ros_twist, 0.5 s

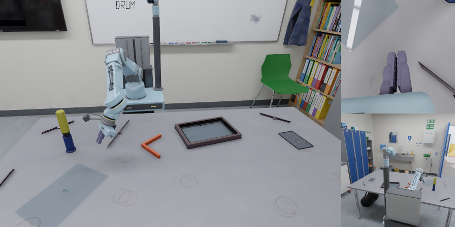R 756 -144 855, 25 -48 -84, -88 -47 1, 3. Base. Camera 1561 88 1414, -87 11 -48, 12 99 0

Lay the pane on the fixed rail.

twist: {linear: {x: 0.201, y: 0.060, z: -0.066}, angular: {x: -0.16, y: -0.15, z: 0.75}}
gripper: {position: 0.006}
cmd_vel: {linear: {x: 0.000, y: 0.000}, angular: {z: 0.000}}
